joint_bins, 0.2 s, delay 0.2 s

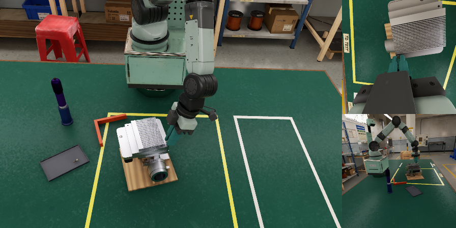R joints -28 44 -12 103 -19 36 108, 480 56 160, 9 -32 -94, -96 -29 1, 8. Camera 1090 14 869, -72 4 -70, 1 100 5

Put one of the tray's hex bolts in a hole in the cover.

128 129 128 128 128 127 128 15
